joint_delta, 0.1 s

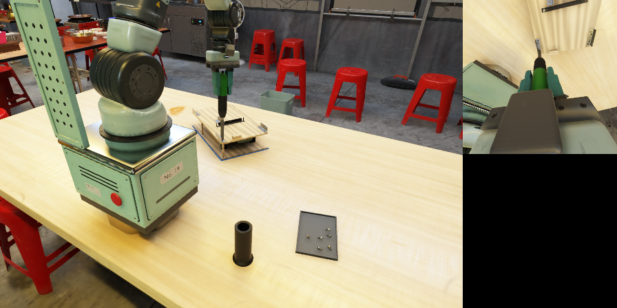R joints 7 23 12 122 -11 44 -46, 365 -23 239, -13 -6 -99, 85 -53 -8, 30. Camera -430 -567 579, 72 46 -51, 54 -84 -1

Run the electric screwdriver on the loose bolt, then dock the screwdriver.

R495504495517494469513470
